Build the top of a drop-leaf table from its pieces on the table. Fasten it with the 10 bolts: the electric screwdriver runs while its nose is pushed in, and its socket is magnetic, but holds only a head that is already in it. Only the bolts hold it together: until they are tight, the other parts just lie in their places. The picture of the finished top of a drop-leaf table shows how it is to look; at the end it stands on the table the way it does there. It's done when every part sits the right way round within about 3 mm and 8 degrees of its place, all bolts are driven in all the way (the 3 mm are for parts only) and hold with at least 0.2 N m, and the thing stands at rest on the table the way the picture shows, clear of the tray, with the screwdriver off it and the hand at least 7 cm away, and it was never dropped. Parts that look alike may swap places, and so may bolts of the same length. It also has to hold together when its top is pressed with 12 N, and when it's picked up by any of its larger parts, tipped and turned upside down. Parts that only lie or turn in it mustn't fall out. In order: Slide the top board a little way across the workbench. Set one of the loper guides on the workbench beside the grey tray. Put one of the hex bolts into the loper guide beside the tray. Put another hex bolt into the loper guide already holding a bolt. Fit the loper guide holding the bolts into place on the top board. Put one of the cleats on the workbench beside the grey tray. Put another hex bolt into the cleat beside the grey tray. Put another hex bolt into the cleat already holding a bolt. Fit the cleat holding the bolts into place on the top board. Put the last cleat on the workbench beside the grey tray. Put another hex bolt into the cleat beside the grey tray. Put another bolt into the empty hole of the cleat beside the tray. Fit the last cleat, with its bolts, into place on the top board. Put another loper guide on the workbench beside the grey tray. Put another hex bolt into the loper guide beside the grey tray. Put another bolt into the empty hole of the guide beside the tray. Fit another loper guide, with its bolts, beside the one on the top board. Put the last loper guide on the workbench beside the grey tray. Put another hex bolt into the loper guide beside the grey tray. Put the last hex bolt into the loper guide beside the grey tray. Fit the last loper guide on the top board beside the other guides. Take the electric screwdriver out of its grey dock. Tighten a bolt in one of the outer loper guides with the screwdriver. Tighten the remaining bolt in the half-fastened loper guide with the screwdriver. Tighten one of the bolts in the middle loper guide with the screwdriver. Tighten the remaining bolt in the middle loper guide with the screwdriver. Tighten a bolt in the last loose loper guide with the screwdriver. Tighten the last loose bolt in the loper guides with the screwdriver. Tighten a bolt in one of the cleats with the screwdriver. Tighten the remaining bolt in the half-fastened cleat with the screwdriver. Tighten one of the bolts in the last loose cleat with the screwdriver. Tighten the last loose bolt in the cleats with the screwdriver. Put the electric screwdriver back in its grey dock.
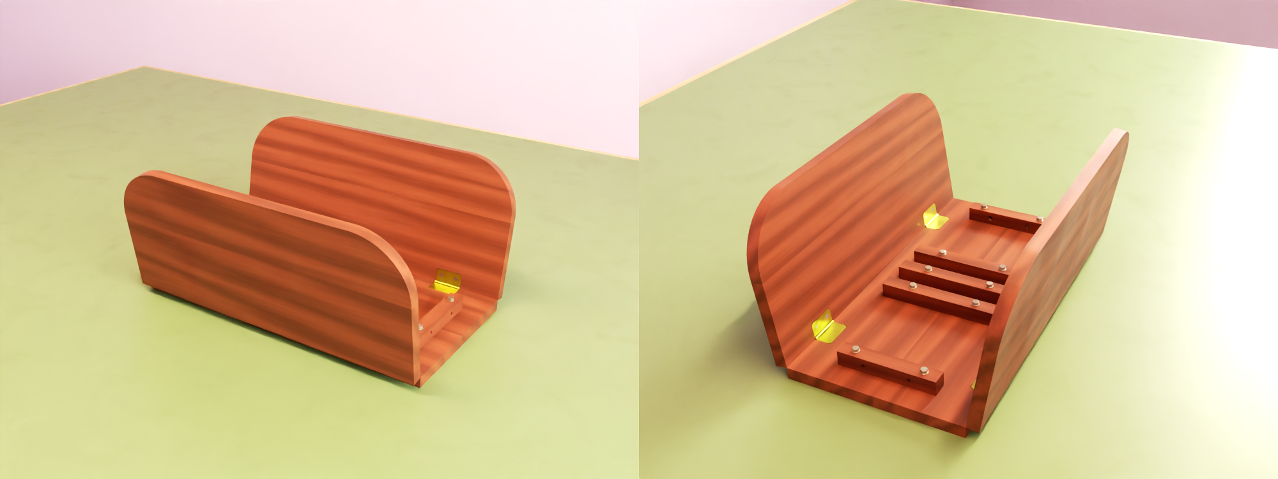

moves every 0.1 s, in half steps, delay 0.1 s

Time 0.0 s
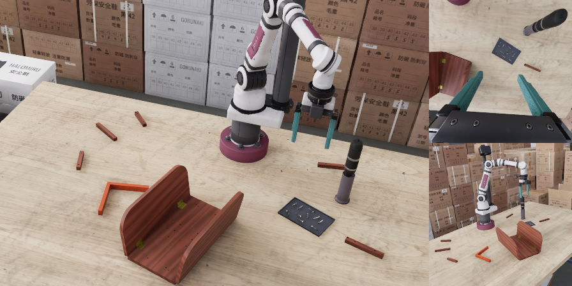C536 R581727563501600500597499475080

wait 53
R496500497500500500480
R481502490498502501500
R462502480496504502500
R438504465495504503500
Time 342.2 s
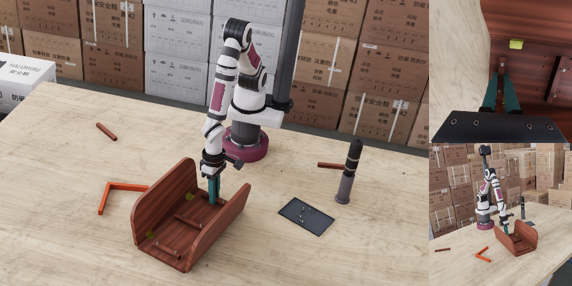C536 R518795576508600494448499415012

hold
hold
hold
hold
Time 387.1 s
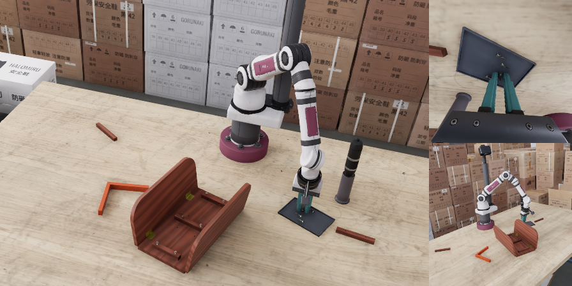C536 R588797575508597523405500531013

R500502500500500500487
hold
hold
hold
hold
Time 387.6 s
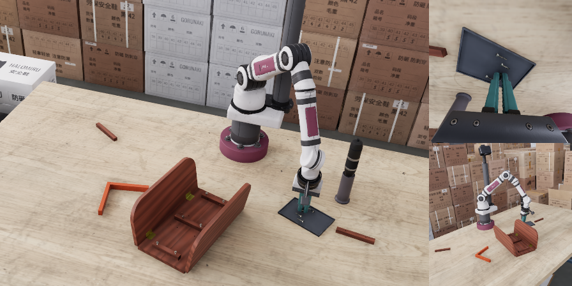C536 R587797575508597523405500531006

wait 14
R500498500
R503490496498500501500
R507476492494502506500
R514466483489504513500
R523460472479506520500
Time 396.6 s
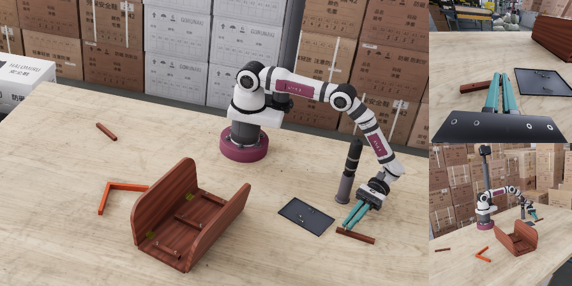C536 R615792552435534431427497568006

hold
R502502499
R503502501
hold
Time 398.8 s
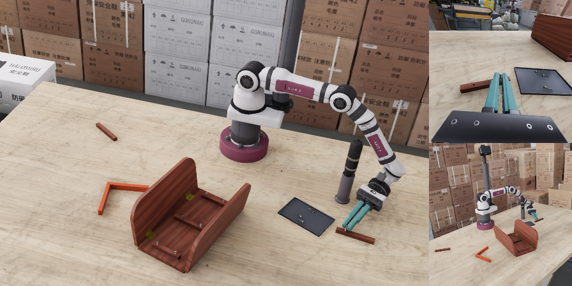C536 R616792552435534432427497568006

R502500499
R503498501
R502500504
hold
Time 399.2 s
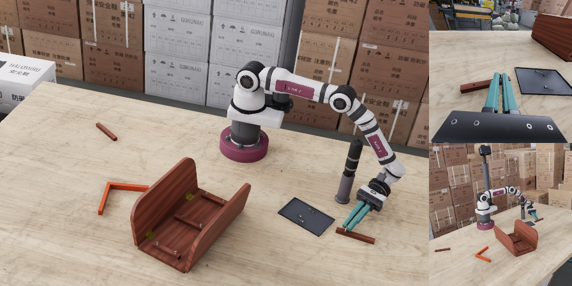C536 R616792551435534432427497568006

R499500503
hold
R497500499
hold
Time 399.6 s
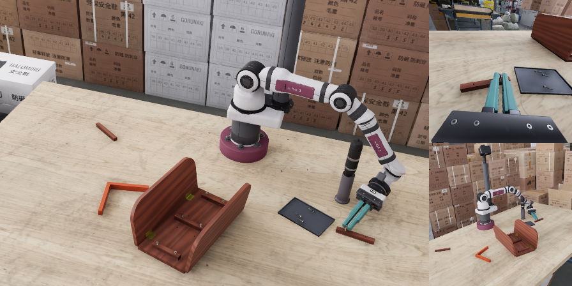C536 R616792552435534432427497568006

R498500496
hold
R502500499
R503500501
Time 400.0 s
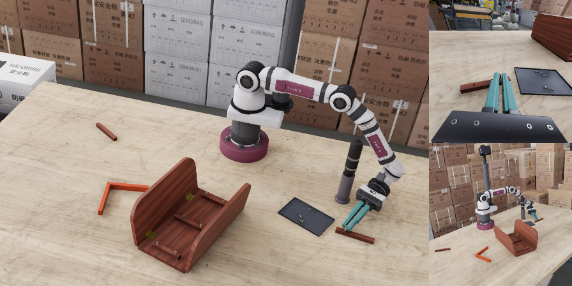C536 R615793551435534432427497568006

hold
hold
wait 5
R500502500
R500506500
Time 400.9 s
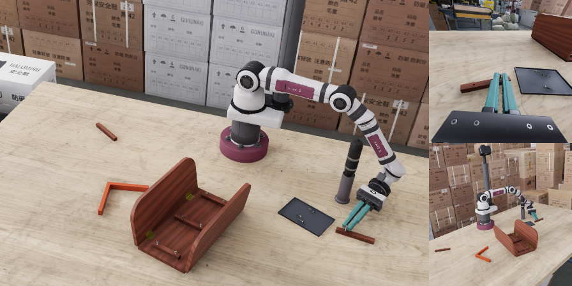C536 R616793552435534432427497568006

hold
R500504500
hold
hold
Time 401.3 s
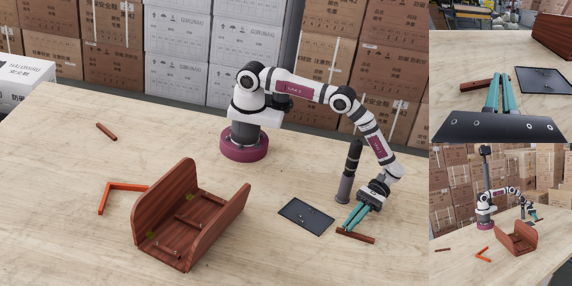C536 R616794552435534432427497568006

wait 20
R500500500500500500514
R500500500500500500507
hold
hold
hold
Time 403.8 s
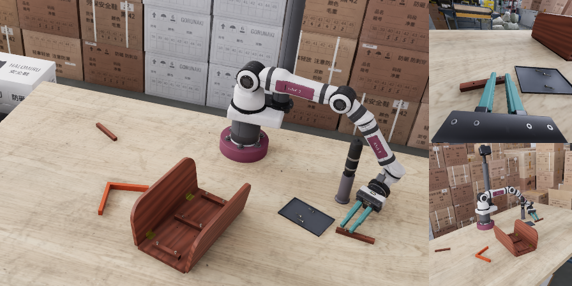C536 R616794552435534432427497568016

hold
R500498500
R500494500
R500486500
R503474496499500498500
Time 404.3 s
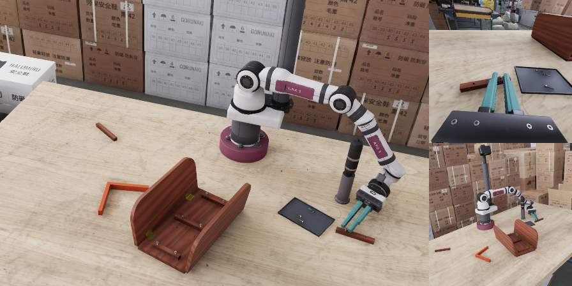C536 R616793552435534432427497568013

R506458490497504495500
R510442481494510489500
R513434477487518480500
R510438481479526470500
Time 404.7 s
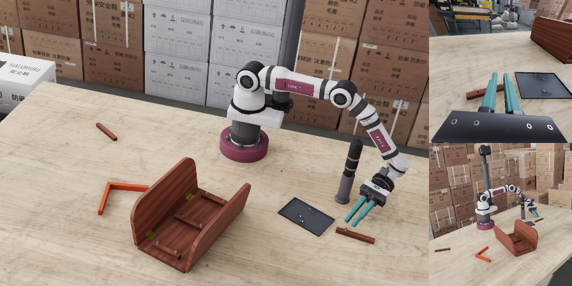C536 R617785550434536434429501571013

R505450488475534461500
R500464496471540459500
R496476500470540461500
R493484504471542463500
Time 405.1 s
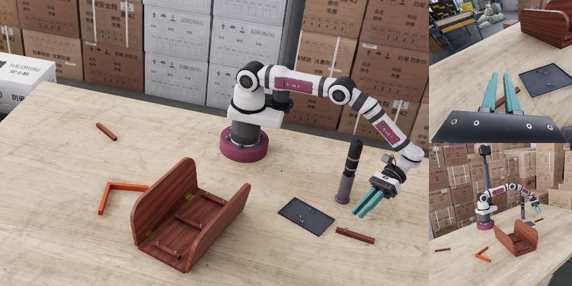C536 R619774547430543443451530582013

R492490506471542463500
R490492507469544464500
R489494508469546467500
R490498510468546470500
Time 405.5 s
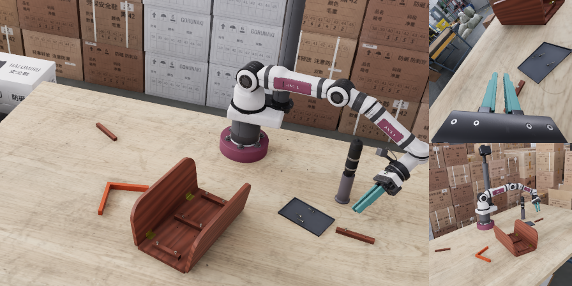C536 R618772548427552455488556582013

R489500513468548470500
R488500511468548470500
R486502512469550471500
R487504514468550474500
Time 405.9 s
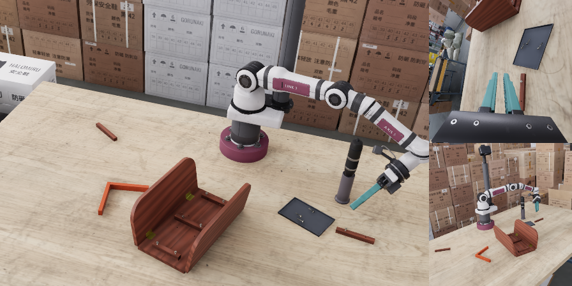C536 R616772550427559467529571564013

R487506514469550476500
R487506514470550478500
R487506514471552479500
R485506515469554480500
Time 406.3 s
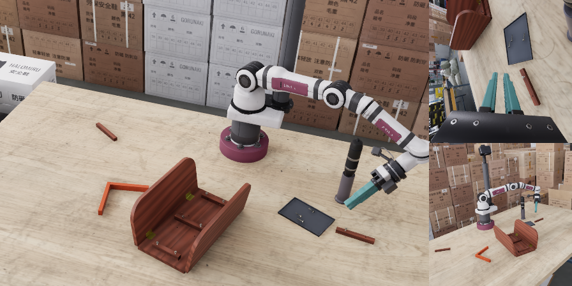C536 R613773552428566479559574531013

R485508515470554482500
R486508517471554484500
R486510517471554484500
R486510517470554487500
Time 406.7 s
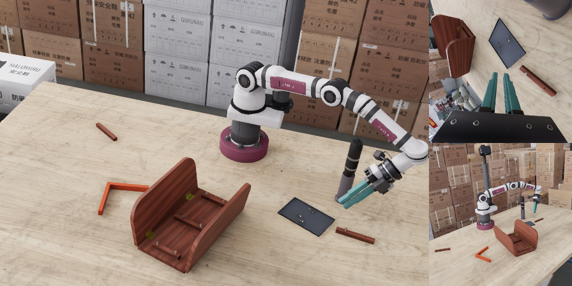C536 R610774555432572491573568489013

R488510516471556488500
R488512516474556489500
R486512517474556489500
R486512517473558492500
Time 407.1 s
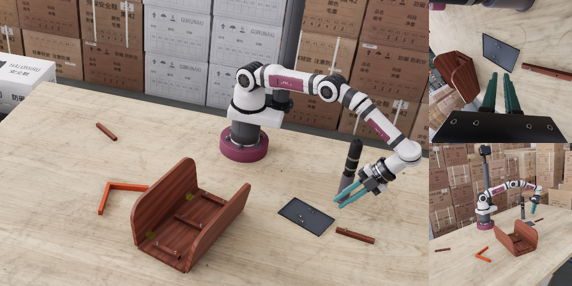C536 R607776558437578502566555448013

R486512517473560492500
R486512517476558493500
R484512517477558494500
R485514519478560496500
